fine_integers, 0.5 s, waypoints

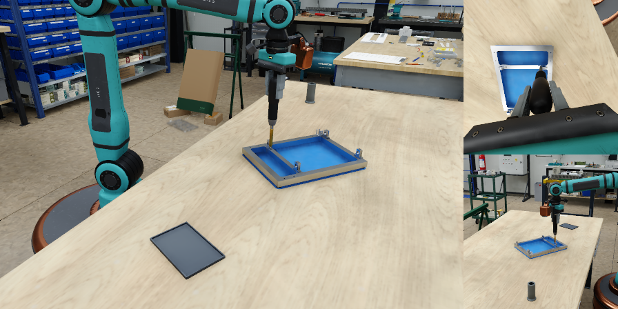R 603 76 212, -1 -1 -100, -83 56 0, 35. Base. Camera 826 -944 518, -30 85 -44, 94 33 0
60286,7623,21204,14660,-27628,70,3479,0,0,0

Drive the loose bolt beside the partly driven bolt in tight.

60455,7656,20690,14693,-27684,73,5,-5,0,1
